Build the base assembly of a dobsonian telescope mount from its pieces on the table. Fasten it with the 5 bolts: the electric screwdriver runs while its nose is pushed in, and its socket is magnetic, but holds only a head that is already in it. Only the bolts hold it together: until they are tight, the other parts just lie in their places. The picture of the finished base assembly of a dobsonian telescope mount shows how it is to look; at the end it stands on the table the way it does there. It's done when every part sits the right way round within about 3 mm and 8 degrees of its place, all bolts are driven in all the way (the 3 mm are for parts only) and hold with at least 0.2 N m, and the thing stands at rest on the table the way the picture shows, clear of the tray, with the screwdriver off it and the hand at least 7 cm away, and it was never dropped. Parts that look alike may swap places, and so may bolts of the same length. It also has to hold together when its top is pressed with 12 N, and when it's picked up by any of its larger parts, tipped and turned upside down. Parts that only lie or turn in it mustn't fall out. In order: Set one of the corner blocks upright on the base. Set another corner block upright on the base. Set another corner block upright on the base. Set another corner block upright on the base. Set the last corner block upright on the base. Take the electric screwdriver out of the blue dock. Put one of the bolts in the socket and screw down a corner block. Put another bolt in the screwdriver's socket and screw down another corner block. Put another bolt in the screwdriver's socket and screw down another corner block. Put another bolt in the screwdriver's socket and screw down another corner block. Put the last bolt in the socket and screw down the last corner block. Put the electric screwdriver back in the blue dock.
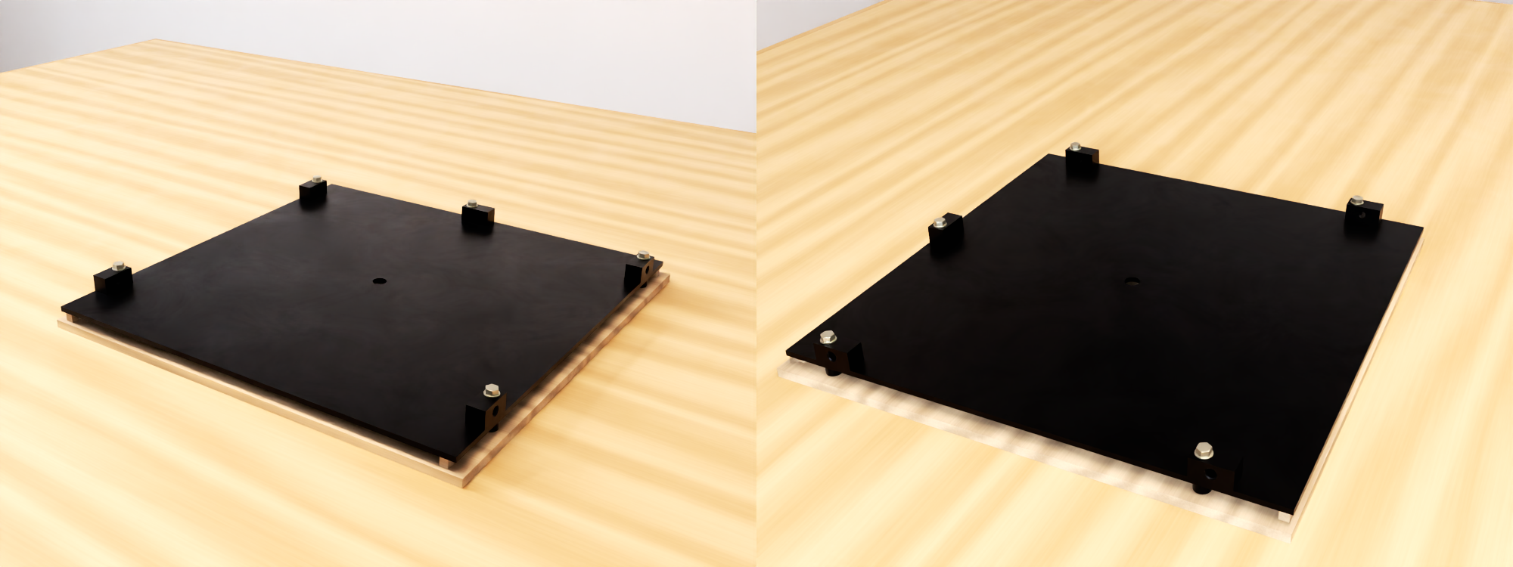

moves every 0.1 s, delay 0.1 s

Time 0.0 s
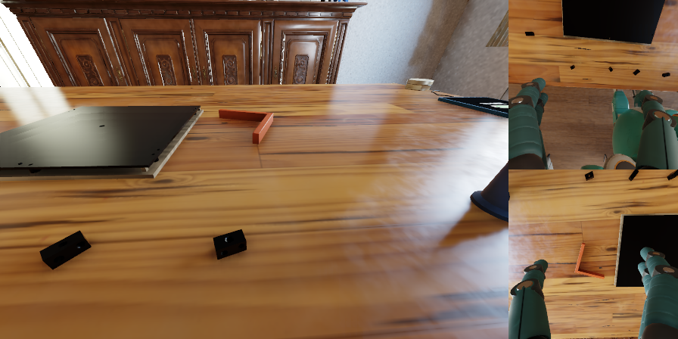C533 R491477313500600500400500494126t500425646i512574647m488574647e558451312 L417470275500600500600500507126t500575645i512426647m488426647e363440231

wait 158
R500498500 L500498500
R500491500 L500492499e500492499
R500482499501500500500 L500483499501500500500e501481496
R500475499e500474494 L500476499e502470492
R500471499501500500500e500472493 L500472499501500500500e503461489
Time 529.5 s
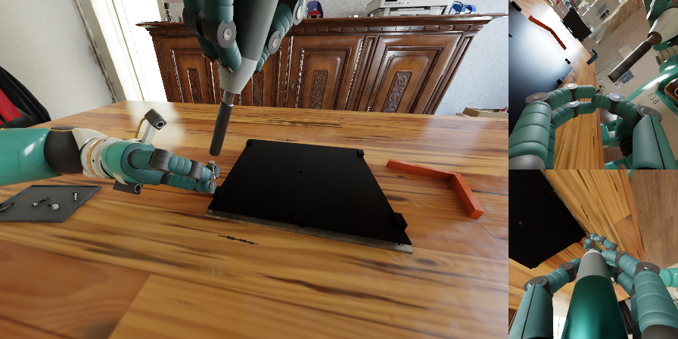C533 R500497295467594507438484424024t500478645i512519646m488519646e594440292 L490531296597504476486427433000t500506629i512495630m488497630e391509252

hold
hold
hold
hold
hold
hold
hold
hold
hold
hold
hold
Ri500481492
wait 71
R500502500
R500505500
R500505499
R500504499e500499500
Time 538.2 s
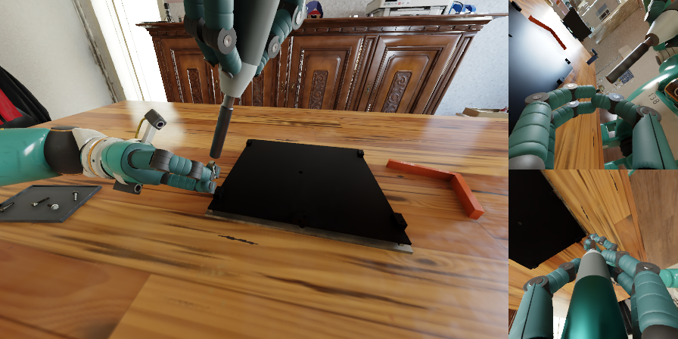C533 R500498295467594507438484424024t500478645i512519646m488519646e594441292 L490531296597504476486427433000t500506629i512495630m488497630e391509252

R500503500
R500501500
R500501500
R499501500
hold
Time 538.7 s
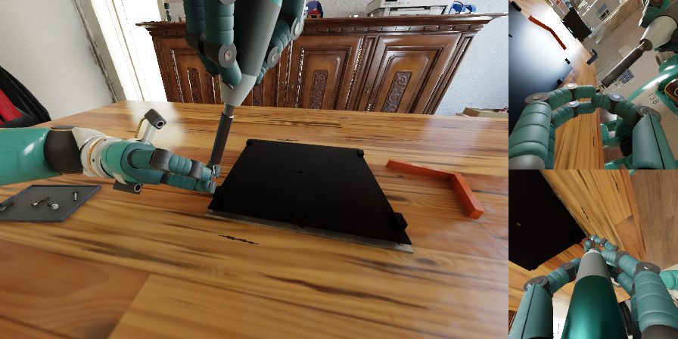C533 R500500295467594508438484424024t500478645i512519646m488518646e594441293 L490531296597504476486427433000t500506629i512495630m488497630e391509252

R498499500
R497499501 Lt500498498i500503499
R496499501499500498500
R495498501499500496500
R494498501499501496500
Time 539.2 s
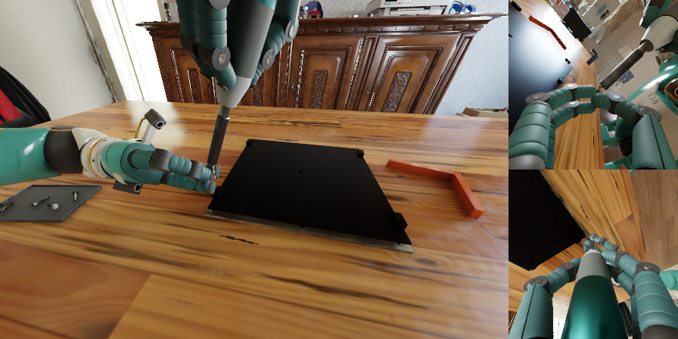C533 R498500295468594507437484424024t500478645i512519646m488518646e592441293 L490531296597504476486427433000t500506629i512495630m488497630e391509252

R494498501498504495500 L500499500i500502499
R493498501496508494500
R493498502495513494500
R494498502495516494500
R495499501495518495500
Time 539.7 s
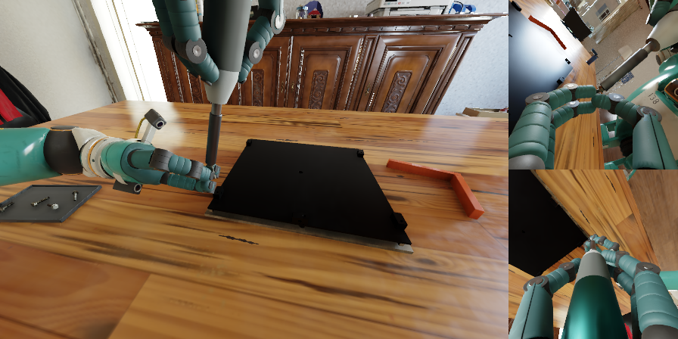C533 R495499296478597505427487433024t500478645i512519646m488518646e582438296 L490531296597504476486427433000t500506629i512495630m488497630e391509252

R495499501495518496500e486493501
R498499501496518497500
R499499500497518499500
R499500500497518500500
R499500500497518500500
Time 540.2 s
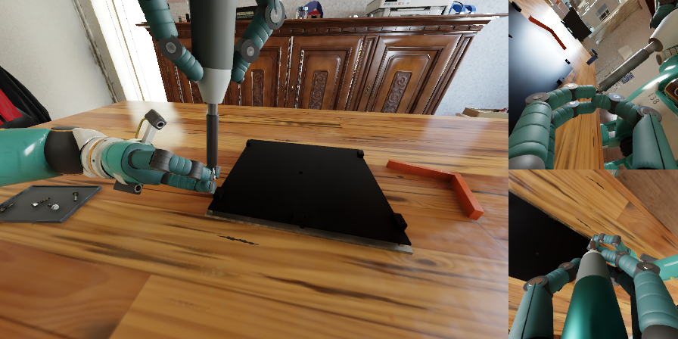C533 R493499297485599503408488462024t500478645i512519646m488518646e576436296 L490531296597503476486427433000t500506629i512495630m488497630e392509252

R499500500498518500500
R499500500498518500500
R499499500497518499500e497494499
R499499500497518499500
R499499500498518500500
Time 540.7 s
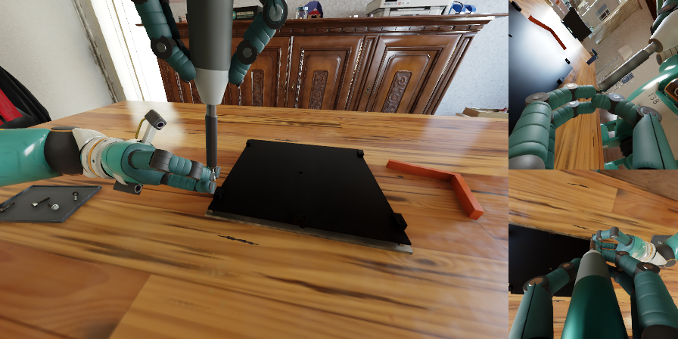C533 R493500297487599503401487496024t500478645i512519646m488518646e575434296 L490531296597503476486427433000t500506629i512495630m488497630e392509252

R500500500498518500500
R500500500498518500500
R499500500498518499500
R499500500498518499500
R499499500498518499500e497494498
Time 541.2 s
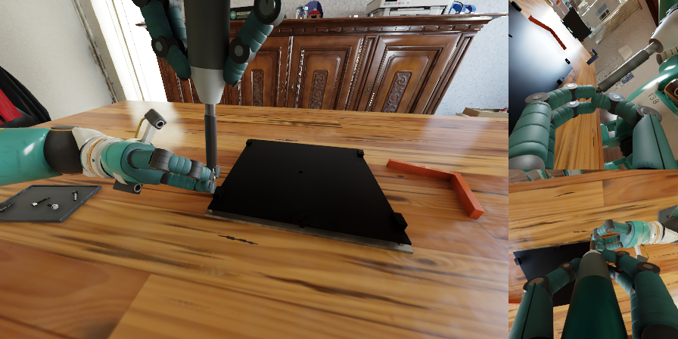C533 R492500297489599503406488531024t500478645i512519646m488518646e573433296 L490531296597504476486427433000t500506629i512495630m488497630e391509252

R499499500498518500500
R499500500498517500500
R499502500498518499500
R499499500498518499500
R499499500498518500500e497494498
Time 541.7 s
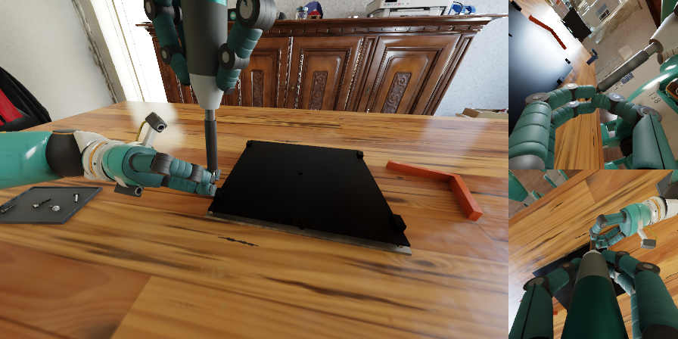C534 R489501294491600503421491561024t500478645i512519646m488518646e568431293 L487532294597503476486427433000t500506629i512495630m488497630e389509249

R499499500498518500500
R499499500499518499500
R498500500499516499500i500482493
R496499501498512496500
R494499501498507494500
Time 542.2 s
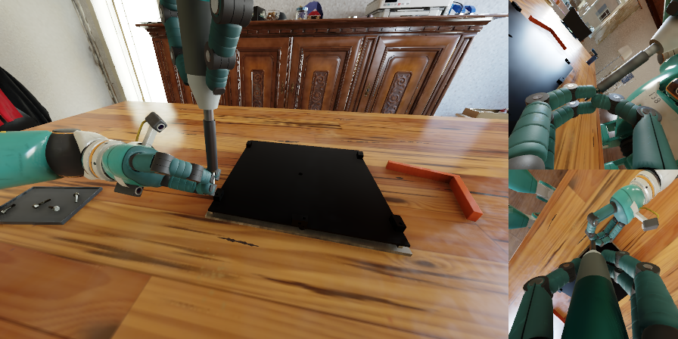C534 R488501294493600503446494584024t500478645i512519646m488518646e566429292 L487532294597503476486427433000t500506629i512495630m488497630e389509249

R495498501499502495500
R498497500
hold
R501497500
hold
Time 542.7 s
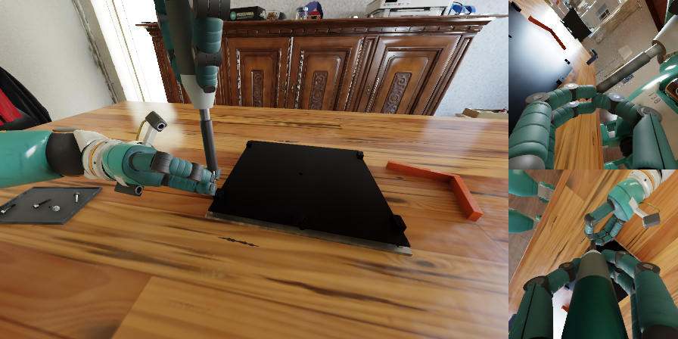C534 R486501295499600501451499587024t500478645i512519646m488519646e560429293 L487532294597503476486427433000t500507629i512495630m488497630e389509249

hold
hold
hold
hold
hold
hold
hold
hold
hold
hold
hold
hold
hold
hold
hold
hold
hold
hold
hold
hold
hold
hold
hold
hold
hold
hold
hold
hold
Lt500497498
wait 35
Li500501500
hold
hold
hold
hold
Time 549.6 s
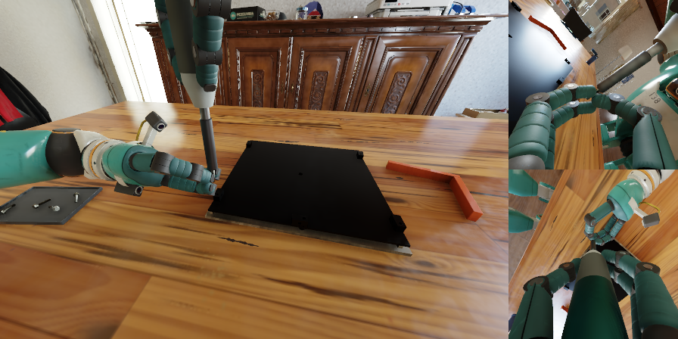C534 R486500295499600501451499587024t500478645i512519646m488518646e561429293 L487532294597504476486427433000t500507629i512495630m488497630e389509249

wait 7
L500501500t500498499
Lt500499500i500501500m500501500
Lt500501500i500499500m500499500
Lt500503500i500497500m500497500
Lt500504500i500496500m500496500
Lt500506500i500493500m500493500
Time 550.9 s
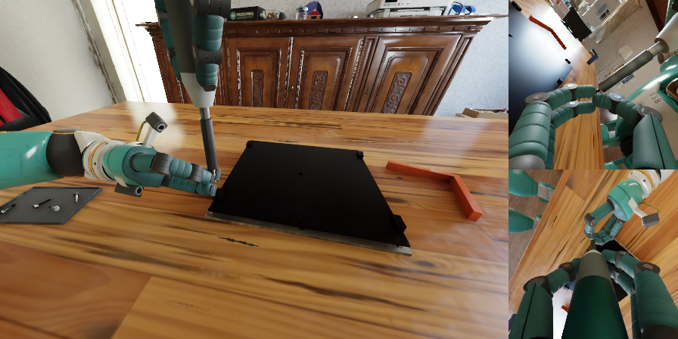C534 R486500295499600501451499587024t500478645i512519646m488518646e561429293 L487532294597504476486427433000t500508629i512494631m488496630e389509249

Lt500506500i500492500m500491501
Lt500505500
hold
Lm500498500
hold
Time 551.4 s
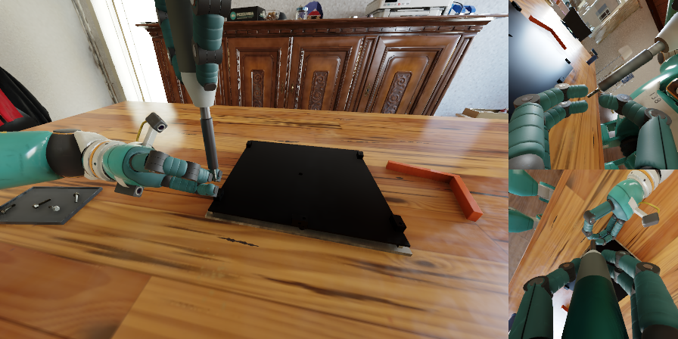C534 R487500295499600501451499587024t500478645i512519646m488518646e560429293 L487532294597504476486427433012t500515629i512486631m488486631e389509249

hold
L499500500
R500498499 L496500501
R500496499 L492501502
R500494500 L486501504
R501494500500502500500 L482502505498499501500
R505495500500507500500 L478501505493499504500
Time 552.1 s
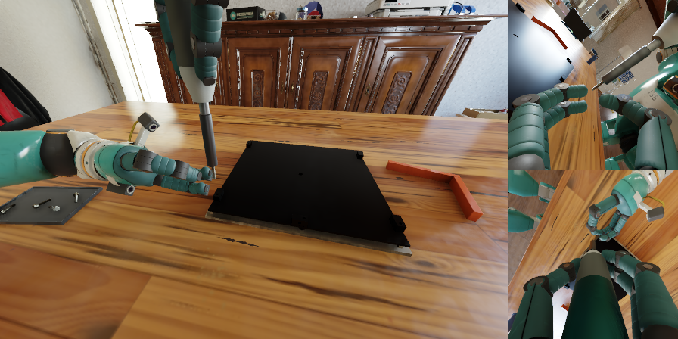C534 R487499295499600501451499587024t500478645i512519646m488518646e561428292 L482532295597504476487427433014t500516629i512485631m488485631e388508248

R510496500500513500500 L476501505487499508500
R516500500500520500500e514493496 L477499505481499512500e484478505
R522505501499528500500 L478498505475497516500
R528509501499535500500 L478498505469495519500
R530510501500538500500e525494493 L478496505468493520500
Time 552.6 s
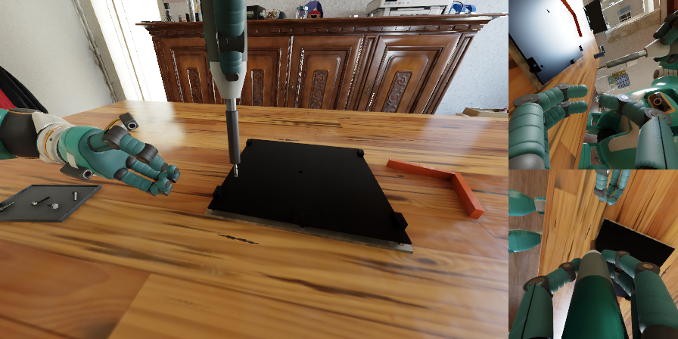C533 R498499298500600501487499599024t500478645i512519646m488518646e570425294 L473532300596516477507407463014t500516629i512485631m488485631e384498252

R531513501500539500500 L479498504467491521500
R530514501500540500500 L478498505467489522500t500499500i500501500
R530518500499540499500e522500494 L479502504467488521500
R527515500500536499500 L479499505469486521500
R523515500501530500500 L479499504469484521500
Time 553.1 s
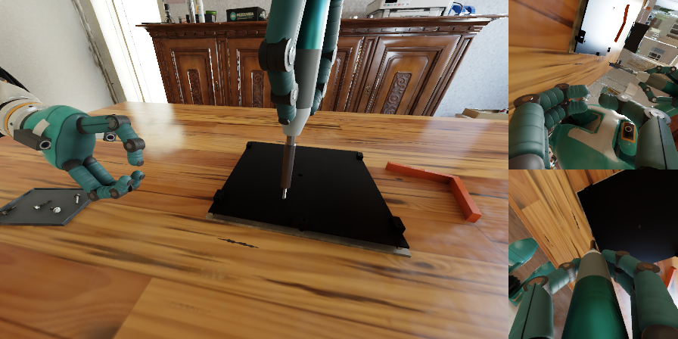C534 R512508296501600501557499582024t500478645i512519646m488518646e580426288 L457533300590539479543414528012t500515629i512486631m488485631e376482250

R518517500500523500500 L479502503469482520500m500501500
R511513500500514500500 L479500504471481520500
R506511500500507500500 L478500504472480520500
R502508500 L479501504473478520500
R500504500500501499500 L479502504473476520500
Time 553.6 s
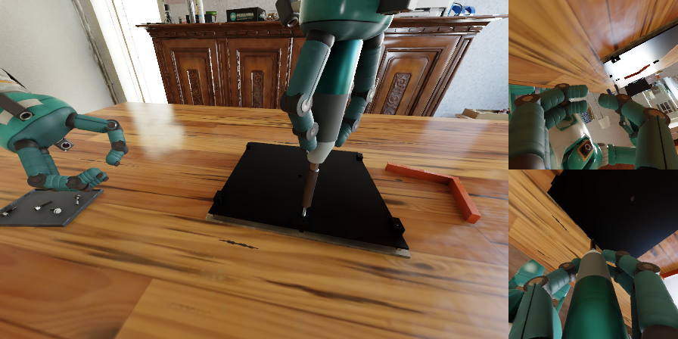C534 R519517296501600501579499561024t500478645i512519646m488518646e586428287 L445534302578559482546464581012t500515629i512486631m488486631e374469251

R500501500 L479502504474475519500
L479503505476474519500
L479503505477472519500
L479504504479470519500
L479505504480470518500
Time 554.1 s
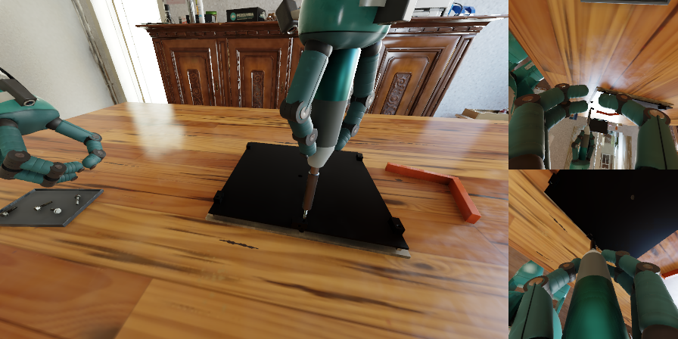C534 R519518296501600501580498560024t500478645i512519646m488518646e586429287 L433536305562577485502517598012t500515629i512486631m488486631e374458251

L479504504481469517500t500499500i500501500
L479505505483467517500m500501500
L479506504484466517500
L480507503485466517500
L480507504487465516500
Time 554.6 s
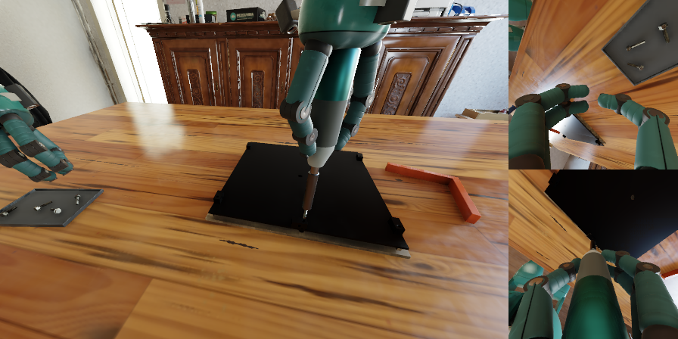C534 R519518296501600501580498560024t500478645i512519646m488518646e586429287 L421540307543590490439537569010t500514629i512487631m488487631e374451251

L480507504489464516500e504487505
Re499497500 L480507504491464516500
R501499500500500500500 L480508504493463515500
L479504506495462514500
R500501499 L479512502495462514500
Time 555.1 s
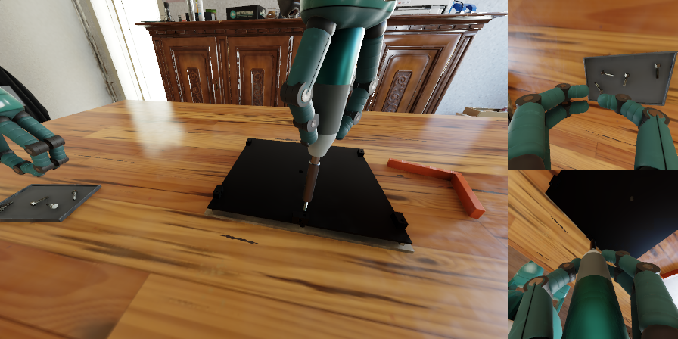C533 R522515298501600501580498560024t500478645i512519646m488518646e589426289 L412541313521598496403522507010t500514629i512487631m488487631e379443256

L480511504498463513500
L483509505500467511500e503500503
L486507503500473509500
L490505501500481506500
L493505500500488504500
